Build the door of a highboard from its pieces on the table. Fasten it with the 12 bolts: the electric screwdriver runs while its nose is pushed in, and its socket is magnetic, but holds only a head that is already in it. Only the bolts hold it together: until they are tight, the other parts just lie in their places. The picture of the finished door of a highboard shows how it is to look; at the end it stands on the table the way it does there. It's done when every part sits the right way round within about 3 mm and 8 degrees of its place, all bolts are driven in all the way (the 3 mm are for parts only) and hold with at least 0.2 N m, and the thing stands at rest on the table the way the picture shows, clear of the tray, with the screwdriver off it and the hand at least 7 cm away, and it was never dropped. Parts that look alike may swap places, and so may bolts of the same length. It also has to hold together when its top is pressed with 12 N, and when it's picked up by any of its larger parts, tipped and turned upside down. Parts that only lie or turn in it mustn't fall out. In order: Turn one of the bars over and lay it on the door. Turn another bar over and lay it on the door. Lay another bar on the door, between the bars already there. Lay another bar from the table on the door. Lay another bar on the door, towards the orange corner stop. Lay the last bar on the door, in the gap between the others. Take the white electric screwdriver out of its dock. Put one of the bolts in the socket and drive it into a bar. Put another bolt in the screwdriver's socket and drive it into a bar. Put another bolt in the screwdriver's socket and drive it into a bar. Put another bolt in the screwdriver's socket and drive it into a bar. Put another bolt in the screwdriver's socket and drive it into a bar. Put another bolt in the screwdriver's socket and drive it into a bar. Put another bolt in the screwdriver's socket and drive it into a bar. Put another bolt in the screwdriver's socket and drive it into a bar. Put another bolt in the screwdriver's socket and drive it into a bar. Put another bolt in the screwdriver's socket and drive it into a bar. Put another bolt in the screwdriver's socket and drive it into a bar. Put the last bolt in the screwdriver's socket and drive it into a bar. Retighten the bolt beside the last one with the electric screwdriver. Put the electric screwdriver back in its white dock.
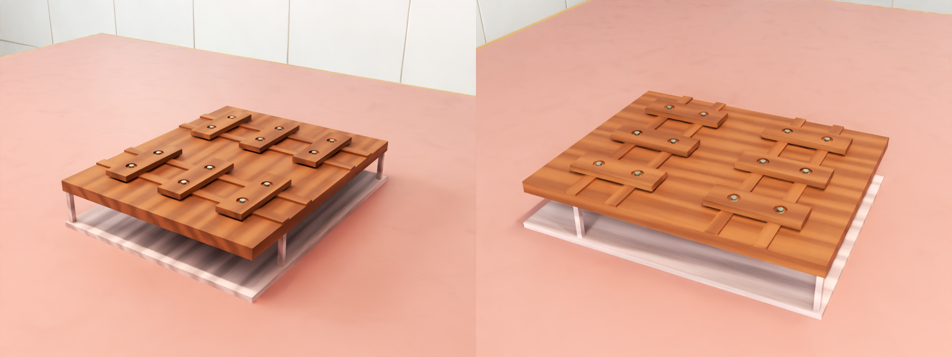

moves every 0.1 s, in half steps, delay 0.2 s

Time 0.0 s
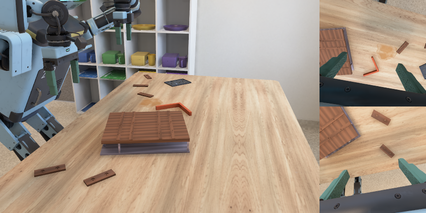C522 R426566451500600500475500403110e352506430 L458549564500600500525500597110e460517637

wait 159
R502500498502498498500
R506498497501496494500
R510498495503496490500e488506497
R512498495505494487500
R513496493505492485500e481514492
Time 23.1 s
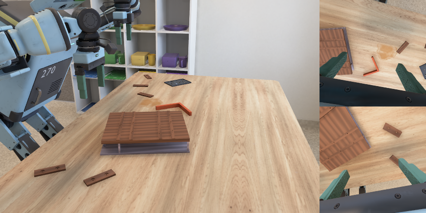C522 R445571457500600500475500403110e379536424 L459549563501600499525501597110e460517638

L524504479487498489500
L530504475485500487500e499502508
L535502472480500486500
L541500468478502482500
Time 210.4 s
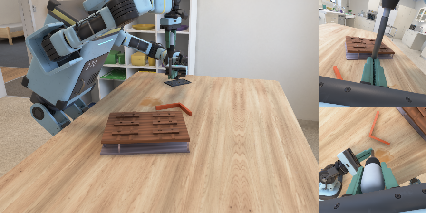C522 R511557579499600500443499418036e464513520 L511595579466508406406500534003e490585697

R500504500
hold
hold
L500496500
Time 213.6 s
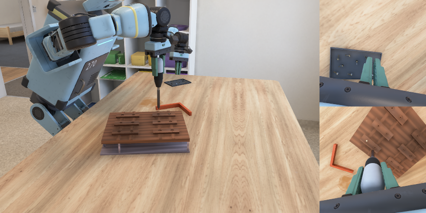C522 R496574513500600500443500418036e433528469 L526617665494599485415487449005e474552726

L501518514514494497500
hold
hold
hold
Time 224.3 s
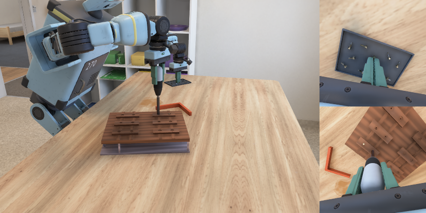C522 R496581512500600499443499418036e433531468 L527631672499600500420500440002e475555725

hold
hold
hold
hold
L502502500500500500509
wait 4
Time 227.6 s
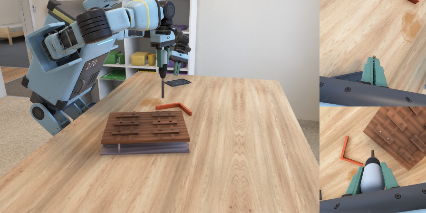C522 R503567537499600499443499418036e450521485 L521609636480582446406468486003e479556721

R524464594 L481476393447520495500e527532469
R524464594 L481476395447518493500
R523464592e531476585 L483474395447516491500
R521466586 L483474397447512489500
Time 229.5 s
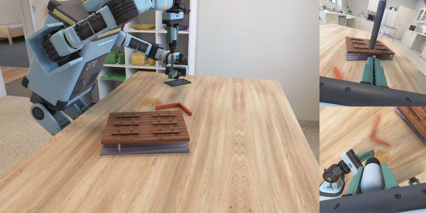C522 R514552578500600500443500418036e464513521 L511594579466507406406499534003e489586696

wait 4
R496502502
R492504505
R491506507
R491506507
R494508503
R498510500 L500498500
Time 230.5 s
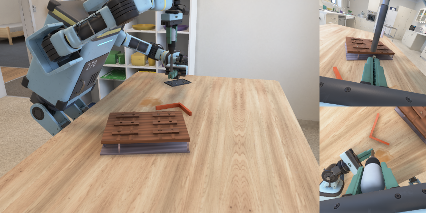C522 R512553579500600500443500418036e464513521 L511594579466507406406499534003e489586696

R500512500
R500512500
R500514500
R498516500 L500496500498500500509
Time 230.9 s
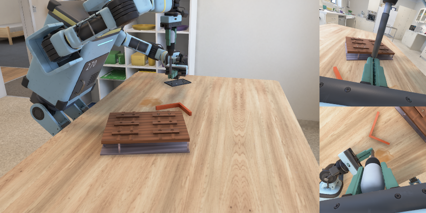C522 R512555579499600500443499418036e465514520 L511595579466508406406499534003e490586696

hold
R500508500
hold
hold
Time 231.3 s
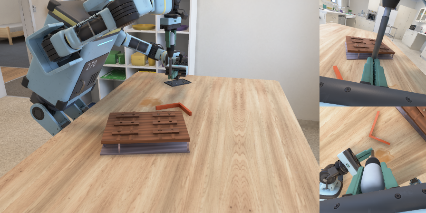C522 R511557579500600500443500418036e465515519 L511595579466508406406499534003e489586696

R500504500
R500502500
hold
R500504500
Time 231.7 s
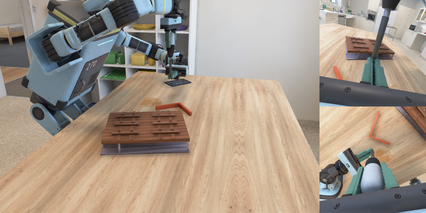C522 R511557580500600500443500418036e465515520 L511595579466508406406499534003e489586696

L500496500
hold
hold
hold
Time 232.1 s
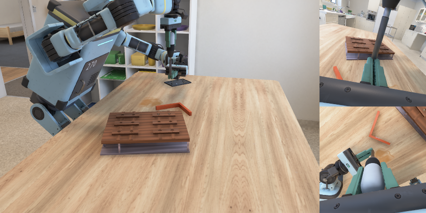C522 R511557580500600500443500418036e465515520 L511595579466508406406500534003e490586696

hold
hold
hold
hold
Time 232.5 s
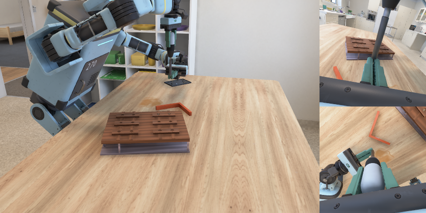C522 R511557580500600500443500418036e465515520 L511595579466508406406500534003e490586696

hold
hold
hold
hold
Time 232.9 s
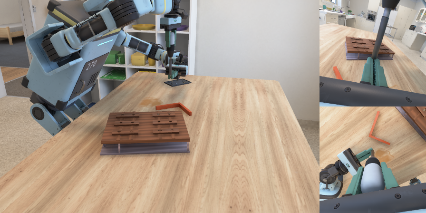C522 R511557579500600500443500418036e465515520 L511595579466508406406500534003e490586696

R500502500 L500498500
R500498500 L500496500498500500515
R500498500 L500498500
R500500500
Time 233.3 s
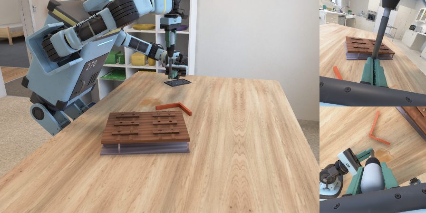C522 R511556579500600500443500418036e465514520 L511594579466508406406500534003e490586696

hold
hold
R500490498 L501502508
R500480498 L506500519
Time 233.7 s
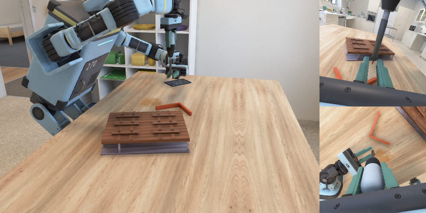C522 R511557579500600500443499418036e465515520 L511594579466507406406500534018e489586696

R493480489e491486489 L511500533505500506500
R483492476 L514504541511500513497
R471504455 L517506545523496524509
R461514436 L517512547534494537497
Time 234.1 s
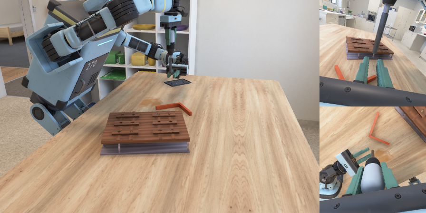C522 R510554578500600500443500418036e463513517 L513594584466508406406496533018e488584700

R454516422e463506413 L517512549541490546496e505442532
R449518417 L517514551545486550500
R447518417 L515512553545484552497
R449520417e447514417 L515514553545480552500
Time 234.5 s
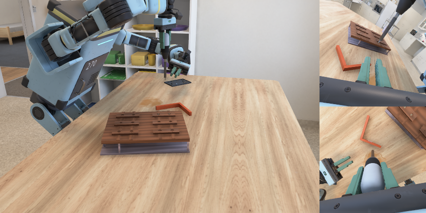C522 R502558563500600500443500418036e456515498 L517597595468523408411461522013e488573707

R449522415 L517514553545476550497
R449520415 L517514553545474550500
R449522413 L517514553545472548505
R449520415e427524433 L517514553545468546500
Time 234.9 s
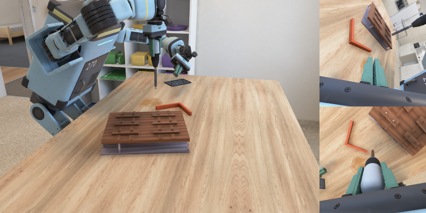C522 R490563544500600500443500418036e444519480 L520600606470541414432427489003e487563712

R449522417 L517512553543464546500e495460513
R449522417 L518512554543462544500
R454524422 L520512554542460542500
R461528432 L518514554542458540500
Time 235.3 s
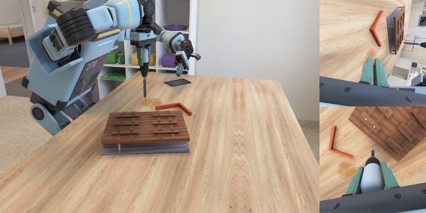C522 R479568525500600500443500418036e427526466 L524603618473558423469419450006e486554715

R471524449e445522473 L518514556540456538500
R481518468 L520514554540452534500
R490508485 L520512554539450532500
R495502494 L520512554539448530500
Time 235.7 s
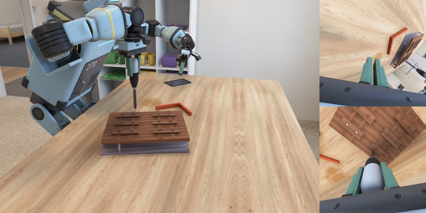C522 R472574511500600500443500418036e415532460 L528606631477573435513436424006e484549717

L520512556537446528500e496474502
L518510556537444526500
L518510556534442523500
L518514554534442521500
